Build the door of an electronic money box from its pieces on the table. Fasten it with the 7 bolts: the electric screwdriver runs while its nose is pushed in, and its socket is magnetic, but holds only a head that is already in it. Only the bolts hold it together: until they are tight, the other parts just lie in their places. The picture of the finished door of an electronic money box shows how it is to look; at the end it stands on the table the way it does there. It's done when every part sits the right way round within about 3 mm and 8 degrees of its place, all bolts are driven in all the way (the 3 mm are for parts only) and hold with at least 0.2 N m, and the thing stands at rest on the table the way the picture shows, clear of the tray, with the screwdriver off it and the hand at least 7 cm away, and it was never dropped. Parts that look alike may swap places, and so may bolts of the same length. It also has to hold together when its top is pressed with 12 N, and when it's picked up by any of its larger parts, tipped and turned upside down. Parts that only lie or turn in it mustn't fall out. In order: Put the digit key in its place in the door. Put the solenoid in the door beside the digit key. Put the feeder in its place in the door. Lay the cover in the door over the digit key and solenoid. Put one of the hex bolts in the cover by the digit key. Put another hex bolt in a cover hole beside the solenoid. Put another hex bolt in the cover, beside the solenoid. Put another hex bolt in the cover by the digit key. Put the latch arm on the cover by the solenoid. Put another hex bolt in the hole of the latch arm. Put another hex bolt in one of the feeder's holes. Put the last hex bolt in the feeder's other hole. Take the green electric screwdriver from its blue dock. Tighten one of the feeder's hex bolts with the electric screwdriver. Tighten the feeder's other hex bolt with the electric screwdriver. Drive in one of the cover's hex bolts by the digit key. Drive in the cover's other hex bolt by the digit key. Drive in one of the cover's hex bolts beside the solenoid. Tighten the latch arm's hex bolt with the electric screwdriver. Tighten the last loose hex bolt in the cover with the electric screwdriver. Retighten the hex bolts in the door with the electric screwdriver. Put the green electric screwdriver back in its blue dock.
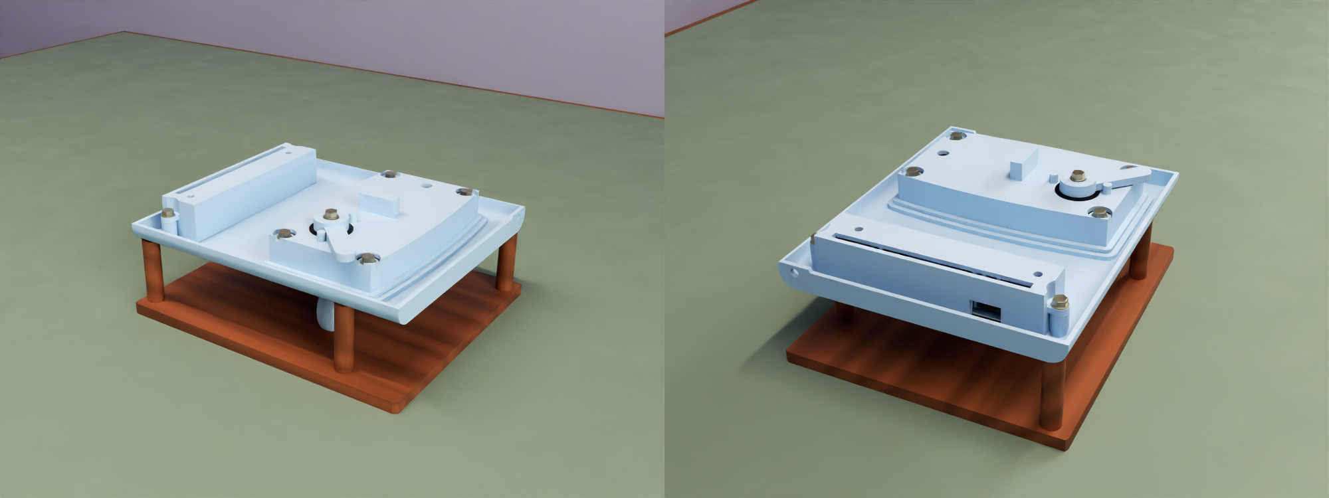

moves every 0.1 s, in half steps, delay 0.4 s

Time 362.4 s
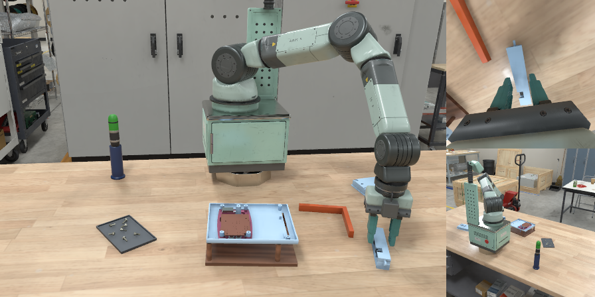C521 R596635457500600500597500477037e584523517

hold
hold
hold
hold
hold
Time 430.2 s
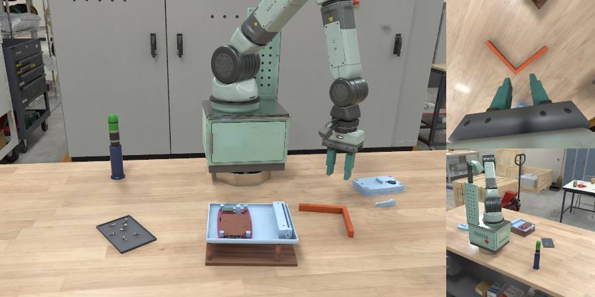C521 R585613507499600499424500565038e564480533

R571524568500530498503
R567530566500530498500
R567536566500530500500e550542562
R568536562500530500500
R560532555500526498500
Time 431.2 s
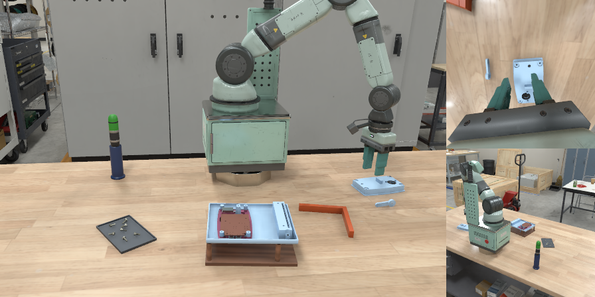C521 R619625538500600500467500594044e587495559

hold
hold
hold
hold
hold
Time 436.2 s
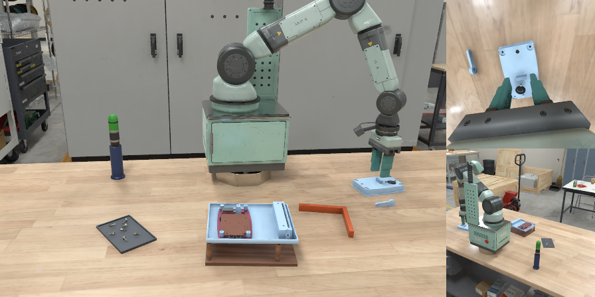C521 R627630544500600500476500597035e591500565

R500514500
R502512500500500500503
R502508500
R502504500
R500502500500500500496
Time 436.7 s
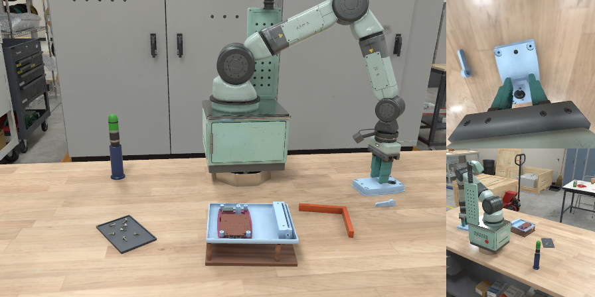C521 R627635545500600500476500597035e593504564

R500502500500500500462
R500500500
hold
hold
hold
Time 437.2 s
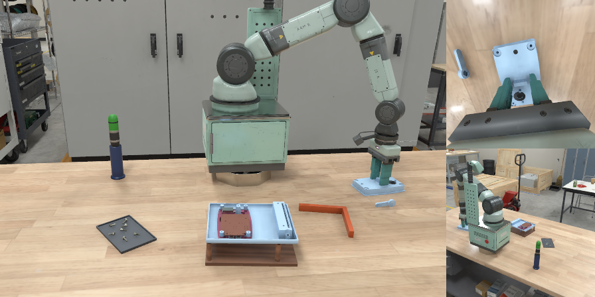C521 R627637545500600500476500597038e594506563

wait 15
R500496500
R500490498
R496480496500498500500e491484505
R489470493500496500500
R477460487502492500500
R464450478502488500500
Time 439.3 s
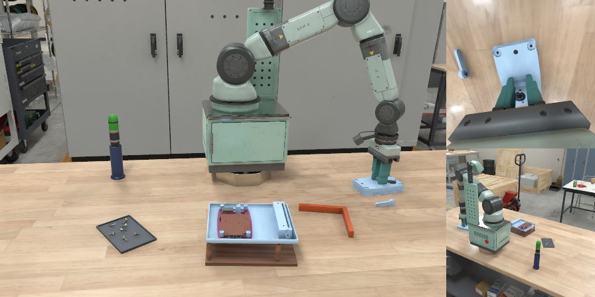C521 R627636545500600500476500597025e594506563

R451444467502484500500
R439440455502480500500
R431442450502478502500
R425442450502476502500
R425446450502476500500e439446467
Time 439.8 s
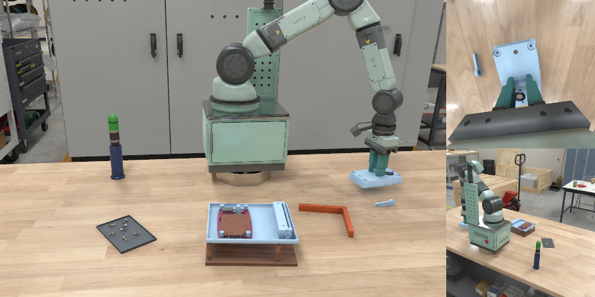C521 R622626541501600501469499595025e589498561

R423446447502474500500
R419450447502474500500
R417456449502474502500
R414466444502474502500
R412476444502472502500
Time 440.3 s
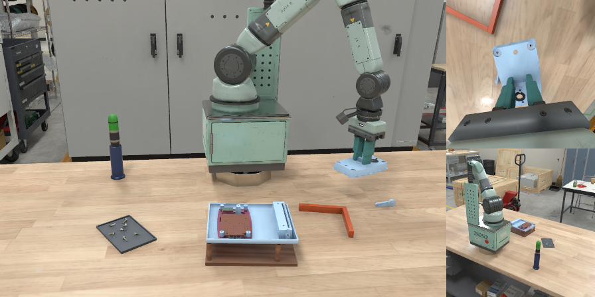C521 R603612528500600502450498587025e574482551

R410482440502472500500
R412484438500472500500
R412490436500472500500
R410496440502472502500
R412500440502472502500
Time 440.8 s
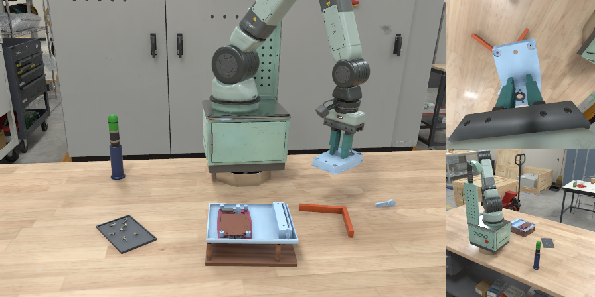C521 R579602513499600504429496570025e554471538

R414504438502472502500e458504459
R418510437502472502500
R415512434502472502500
R412516436500470500500
R414518440500472500500
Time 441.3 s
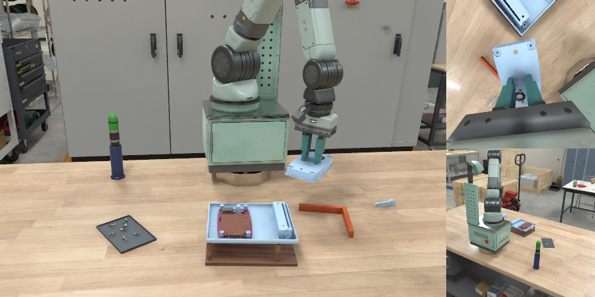C521 R556601497497600505414495550025e540470527

R412524440500472502500
R416526442500472502500
R416528442502472502500
R420526445502474502500e429530454
R427522450500476502500e420528461
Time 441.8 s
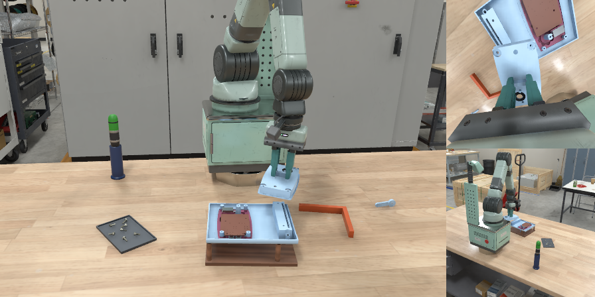C521 R536605482495600505405494529025e530473517

R438516459500482500500
R457512469500486500500e450518482
R470508479500490500500
R485504488
hold
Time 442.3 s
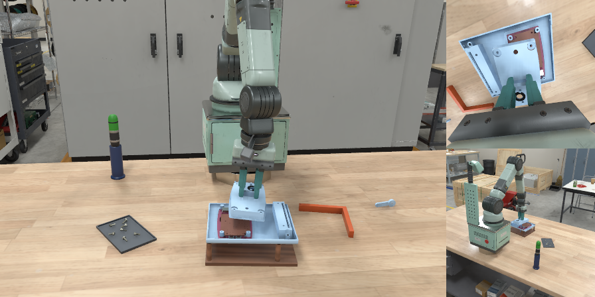C521 R516611469493600504400492506025e514481505

hold
hold
hold
hold
hold
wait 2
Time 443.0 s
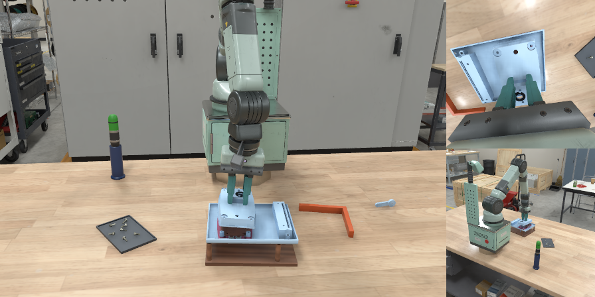C521 R510613465493600504400493501025e506484502

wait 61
R500502500
hold
R498506498
R498508498
R498512500
R498512500
R498514500500500502500
R500514498
R500510500
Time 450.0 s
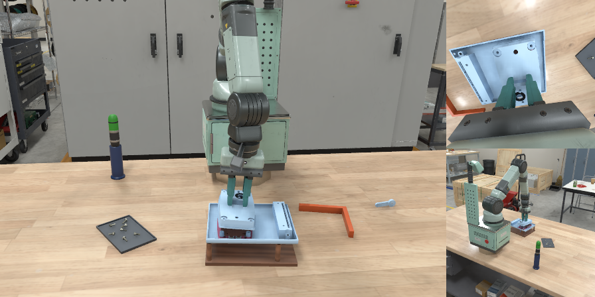C521 R510614465493600504400493501025e506485501

R500506502
R500502504
R502500504
R500500504498500500500
R500502504496500500500
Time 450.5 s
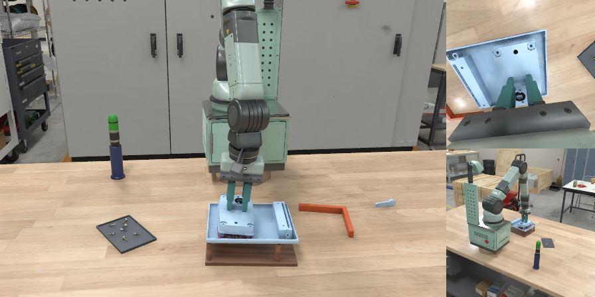C521 R510618465492600504400492501025e507487499

R500504504496500502500
R500504504498500502500
R498504502
R496504502500500500500
R494504501
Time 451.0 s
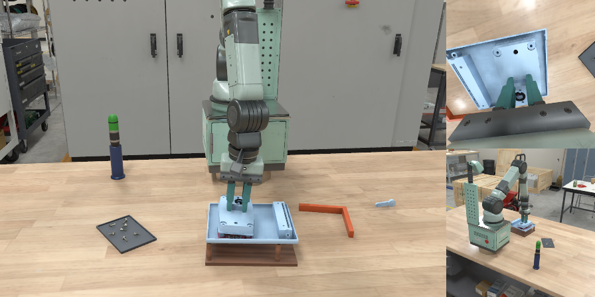C521 R510618465492600502400492501025e508486499

R492502501
R492504501498498498500
R492502501498500496500e470502501
R494502501501500494500
R494502499501500494500
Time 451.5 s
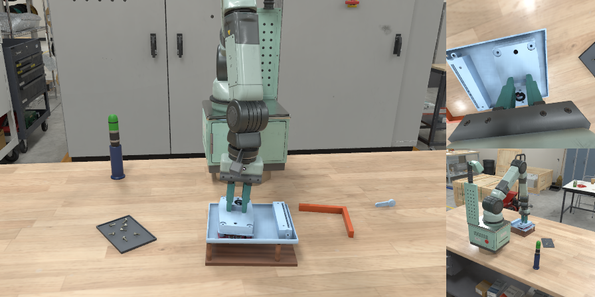C521 R510619465492600500400492502025e508486499

R496502500501500494500
R496504500501500494500
R498504500500500496500
R498506500500500498500e478508498
R498506500
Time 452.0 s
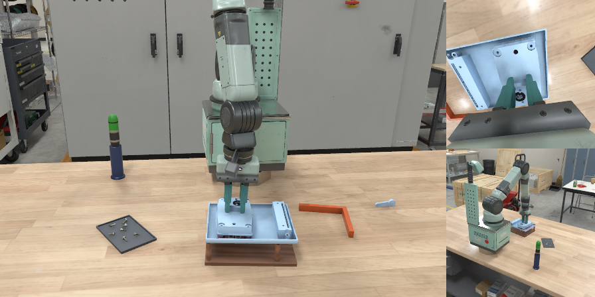C521 R509619465497600500400497501025e502487500

R498508500
R500508500
R500508500500500500500
R500506500
R500506500
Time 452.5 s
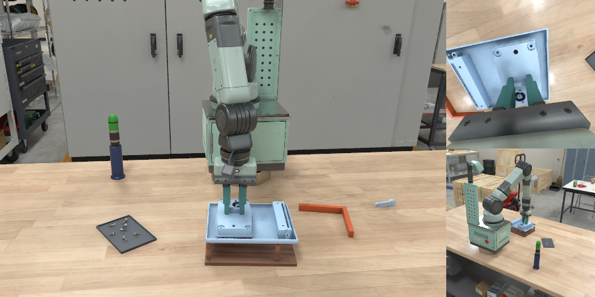C521 R509620465501600500400501501025e496488499

R500506500
hold
hold
hold
hold
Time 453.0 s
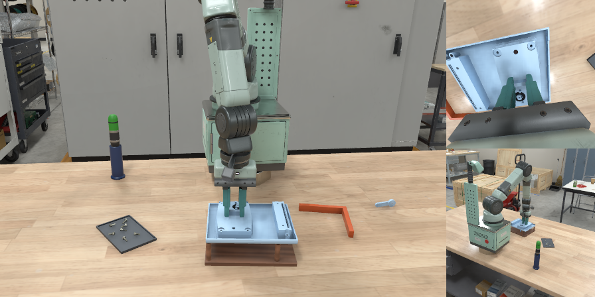C521 R509622465500600500400500501025e497490498

hold
hold
hold
hold
R498504500500500498515
R498504500500500498508
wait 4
R502502500
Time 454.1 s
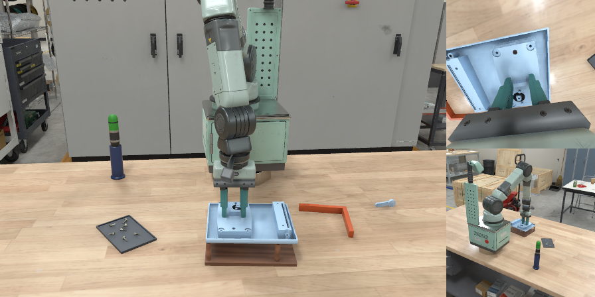C521 R508622465501600500400501501040e496490498

R502508500
R502512500
R502514500
R502516500
hold
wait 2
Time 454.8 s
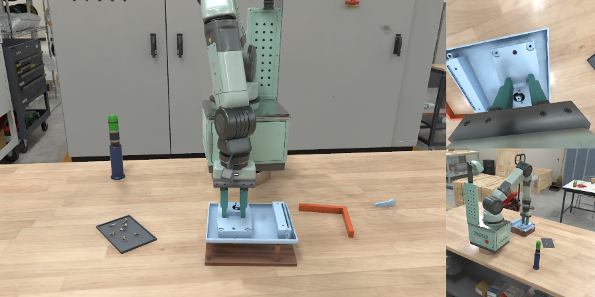C521 R508622465500600500400500501033e496490498

R502518500
hold
hold
R502516500
hold
hold
hold
hold
hold
Re454522493
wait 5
R502514502
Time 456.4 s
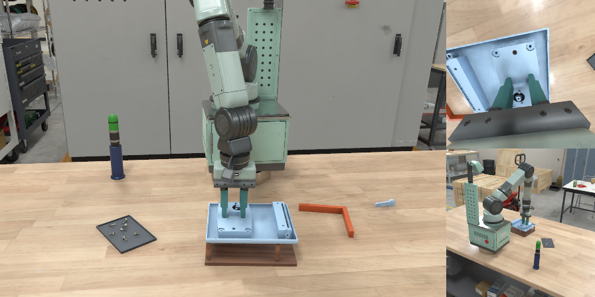C521 R508622465500600500400500501033e491491498

R502508502
R502498502
R502486502
R500478500
R500480500
R502488500
R502494500
hold
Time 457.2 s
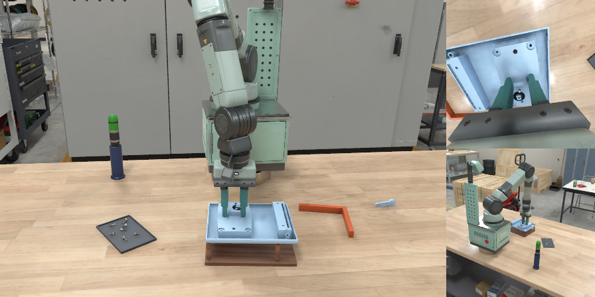C521 R509621465501600500400501501033e491490499

hold
hold
hold
hold
hold
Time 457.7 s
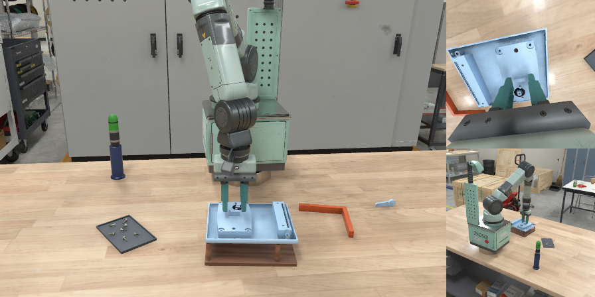C521 R509618465501600500400501501033e490489501

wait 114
R496500500500502500500
R492498501498506502500
R483494504494510501500
R477492508490514501500
R463490510486520500500
R453488511482526502500
R442486514479530504500
R440484516479532506500
R438484515479532508500
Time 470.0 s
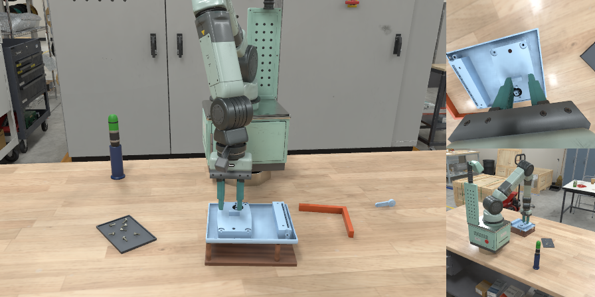C521 R506617466500600496400501507033e491486503

R438488513479532508500
R438490511479532510500
R439492509481532512500
R437496509481532512500
R434500513482532514500
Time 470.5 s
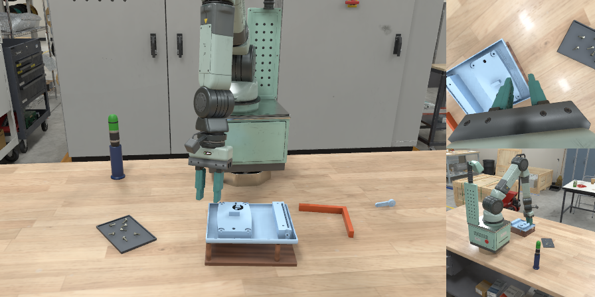C521 R491614470493598479405501533033e503479507

R432506515482532514500
R432510517482532516500e534550462
R433518521484534516500
R435526521484534518500
R437534521486532519500
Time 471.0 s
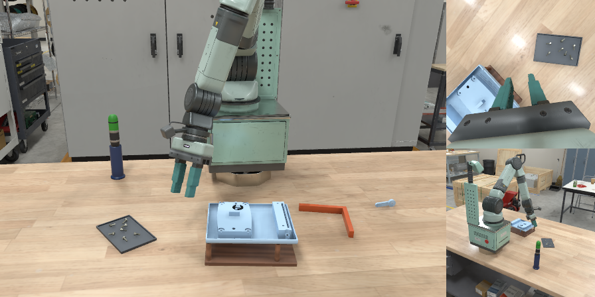C521 R475612473477591467418501558033e519484502

R433540521486532519500
R435544521488530519500
R439546524490530519500
R447546520492528517500
R458540518494524515500
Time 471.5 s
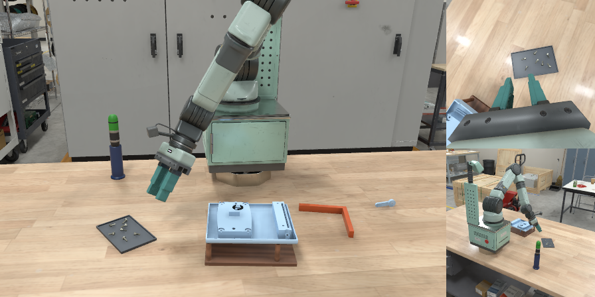C521 R458618478454581464439500579033e527500491

R469530511495516511500
R477522506497510508500
R488514503500506504500
hold
R500500500
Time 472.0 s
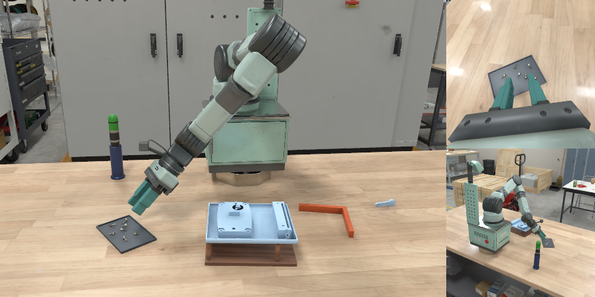C521 R444629483434570472460500592033e532525481

R500500500500500500500
hold
hold
hold
hold
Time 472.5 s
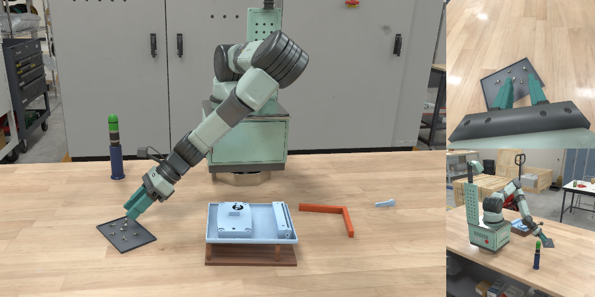C521 R440632483430567474465500594033e533532480

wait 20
R500500500500500500497
R498502500500500500507
R496504500500500500490
R494506499500500500496
R494508497500498500492
R496510498e488508497
R496512496500498500493
R494510497500498500492
R494508497500498500495
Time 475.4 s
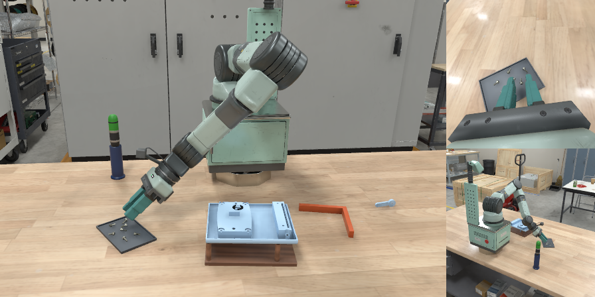C521 R440633483430567474465500594026e532533480

R496508498
R496510498500498500500
R498510500
R498510502
R498508500
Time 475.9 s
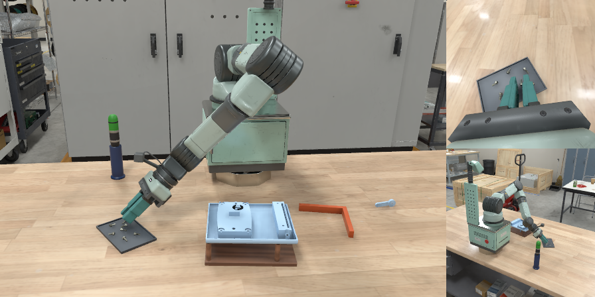C521 R438635483431567473463500593014e530535479

R498508500
R500506500
R500506500
R500506498
hold
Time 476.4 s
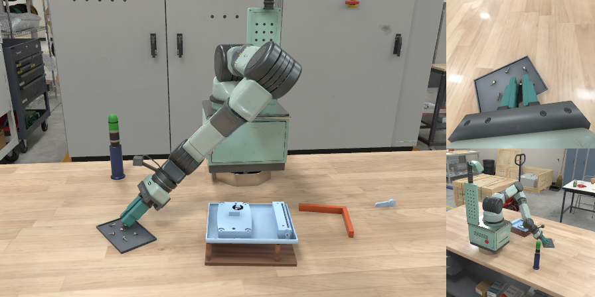C521 R438638482431567472463499593014e529538478

R500500500
hold
hold
hold
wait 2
R500500500500500500494
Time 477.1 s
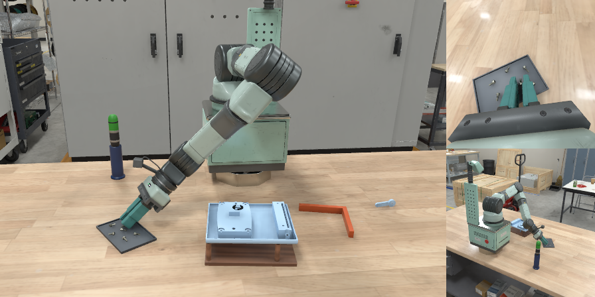C521 R438639482431567473463500593014e529539478

hold
hold
R500500500500500500497
hold
hold
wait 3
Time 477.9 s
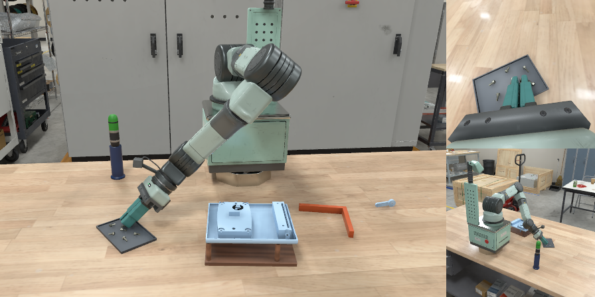C521 R438639482431567473463500593007e529539478

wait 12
R500496500
R502490500
R506478499500500498500
R513466493503498494500
R524452484505496487500
R535442478508494481500
R545436471511492475500
R554438470513492469500
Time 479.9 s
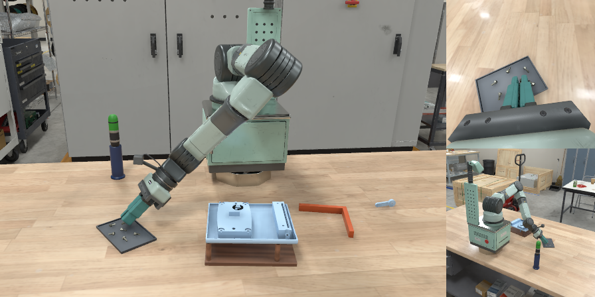C521 R439636482432568473462500593007e529536479

R558442468516490466500
R560448468518488464500
R560458466520488464500
R560468464520488466500
R560476462520488466500
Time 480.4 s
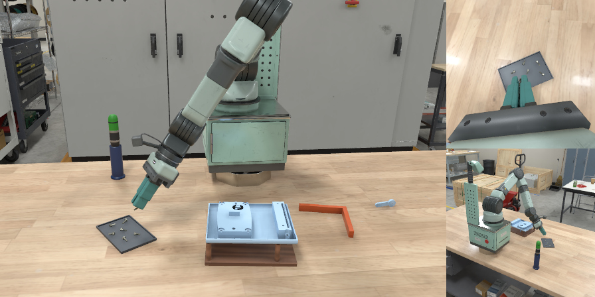C521 R451620475452584476456500590007e520499490

R562482463520490466500
R565488461520490466500e411498524
R566492463522488466500
R568498465522488464500
R564502467522490466500
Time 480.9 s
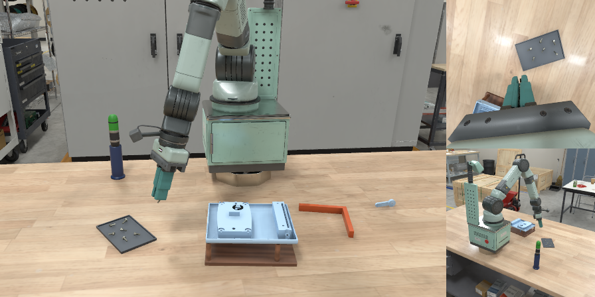C521 R465612467478597487447499585007e500483504

R564508469524490466500
R564512469526488469500
R560514468526488469500
R558512468523490470500
R551512471521492474500
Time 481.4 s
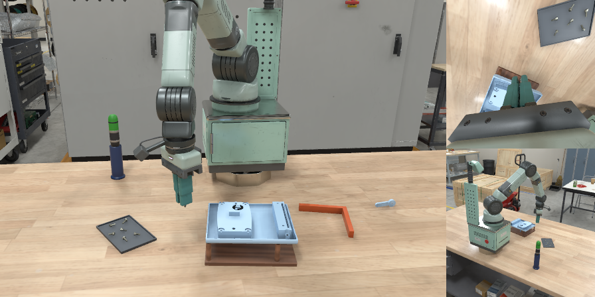C521 R481611458507600505439500579007e482487506

R545510475519492478500
R532508483514494483500
R523506488509496489500
R513504493505498494500
R506502497502500498500
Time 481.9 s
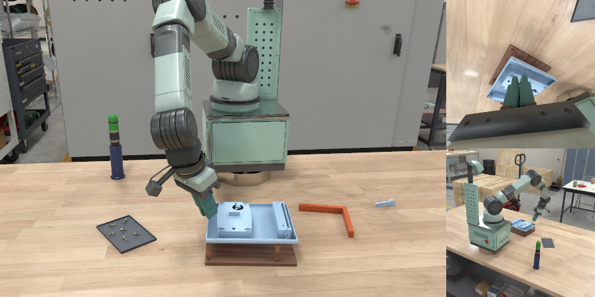C521 R495613450529592527432500573007e476503496

hold
hold
hold
hold
hold
